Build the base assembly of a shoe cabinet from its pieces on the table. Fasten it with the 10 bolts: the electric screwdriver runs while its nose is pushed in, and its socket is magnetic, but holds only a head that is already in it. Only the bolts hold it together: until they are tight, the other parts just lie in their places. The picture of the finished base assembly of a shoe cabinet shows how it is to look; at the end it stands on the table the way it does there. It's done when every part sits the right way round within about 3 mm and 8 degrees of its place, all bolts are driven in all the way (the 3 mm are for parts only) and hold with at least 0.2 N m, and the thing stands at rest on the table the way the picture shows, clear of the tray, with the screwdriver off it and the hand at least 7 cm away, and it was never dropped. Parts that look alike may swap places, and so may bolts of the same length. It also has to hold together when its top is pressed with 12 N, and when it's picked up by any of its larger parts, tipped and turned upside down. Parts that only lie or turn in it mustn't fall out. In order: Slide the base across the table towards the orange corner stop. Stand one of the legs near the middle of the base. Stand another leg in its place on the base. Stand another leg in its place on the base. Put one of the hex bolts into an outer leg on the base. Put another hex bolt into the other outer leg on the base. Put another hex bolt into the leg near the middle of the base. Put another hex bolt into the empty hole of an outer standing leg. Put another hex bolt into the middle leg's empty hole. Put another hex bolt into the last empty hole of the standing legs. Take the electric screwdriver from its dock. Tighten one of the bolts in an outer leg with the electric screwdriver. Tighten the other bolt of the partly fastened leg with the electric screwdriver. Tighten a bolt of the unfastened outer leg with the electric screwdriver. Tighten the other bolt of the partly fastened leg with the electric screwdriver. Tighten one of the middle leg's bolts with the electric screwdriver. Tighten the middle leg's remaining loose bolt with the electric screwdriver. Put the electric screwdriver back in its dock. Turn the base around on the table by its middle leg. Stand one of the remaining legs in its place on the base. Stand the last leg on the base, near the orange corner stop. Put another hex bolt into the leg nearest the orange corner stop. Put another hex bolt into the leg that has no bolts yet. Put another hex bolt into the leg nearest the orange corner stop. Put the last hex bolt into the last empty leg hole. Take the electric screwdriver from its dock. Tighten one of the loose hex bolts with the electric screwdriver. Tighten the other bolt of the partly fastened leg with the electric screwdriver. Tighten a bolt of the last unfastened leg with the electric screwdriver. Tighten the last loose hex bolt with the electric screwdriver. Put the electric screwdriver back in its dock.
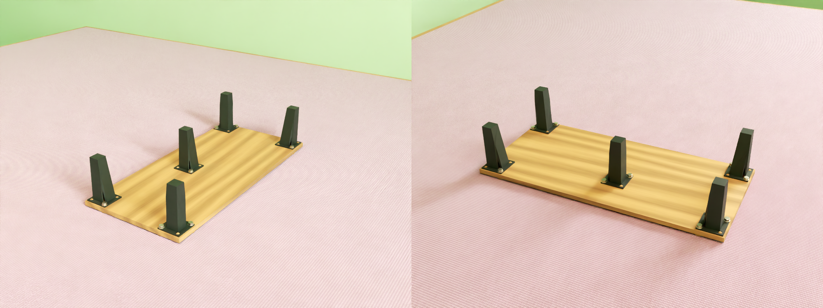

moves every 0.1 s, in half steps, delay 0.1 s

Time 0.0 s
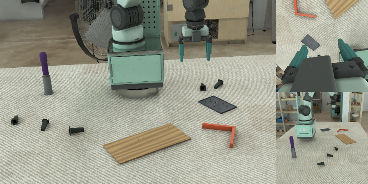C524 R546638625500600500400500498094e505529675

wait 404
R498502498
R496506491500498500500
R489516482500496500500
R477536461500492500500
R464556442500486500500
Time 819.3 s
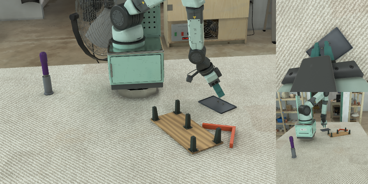C524 R581694664549587503507499400017e539564656

R503494496495532483500
R503498494497536481497
R503498494499536482508
R503498494501536482500
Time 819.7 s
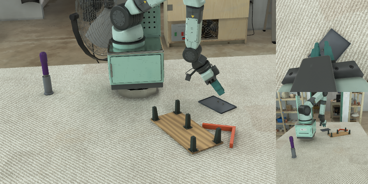C524 R582693663558581488484497401013e542564660

R501498496501536484497
R501498496503538486500
R501498496506538489500
R501500496510538490500
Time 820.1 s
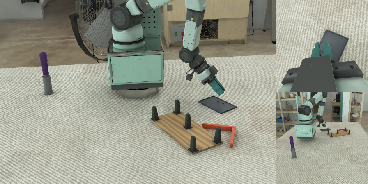C524 R582692662561575473458502409011e546568662

R498500498510538492500
R498500498511538496500
R498500498512536500500
R496500497514536503500
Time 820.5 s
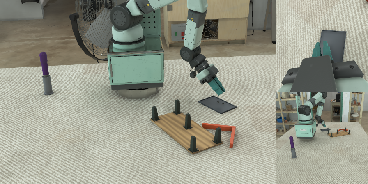C524 R582692661556574463436510424011e548570663

R496502499515536505500
R496502499515536507500
R494504499514536511500
R494504499514536513500
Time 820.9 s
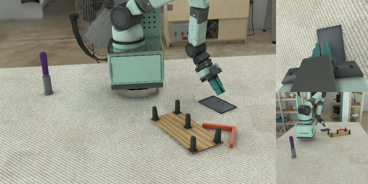C524 R581693661543580459419515444011e548567665

R494502501515534515500
R494502501515534517500
R492502500513534519500
R493502503511532518500
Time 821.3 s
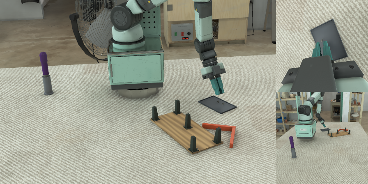C524 R579693661523588459406510467011e548563671

R493504503511530518500
R496508501510524514500
R496520501506516509500
R496528499
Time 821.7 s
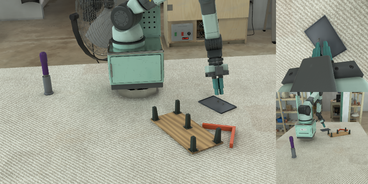C524 R578695662506593463401501486011e550562677

R496528499
R498518498
hold
hold
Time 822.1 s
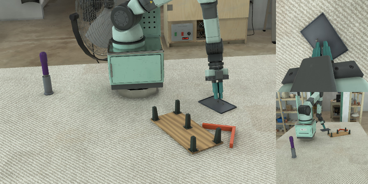C524 R578699661505593463401500487011e553567676

R500500500
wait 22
R500500500496502501500
R500502500486500499500
R502502502474500497500
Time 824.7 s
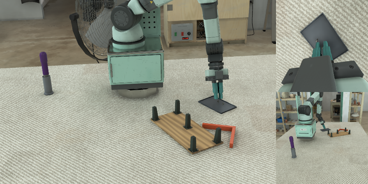C524 R578699661504592461401499488011e553567676

R501504504470498496500
R501504506469498494500
R502504502469498494500
R502502502469498494500
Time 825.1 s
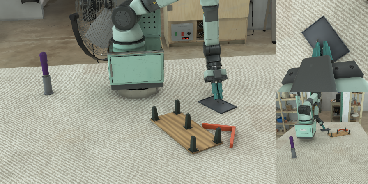C524 R578700662507582443401500487011e559572685

R502502502468498496500
R501502504468498496500
R501504504470500496500
R501506504472500497500
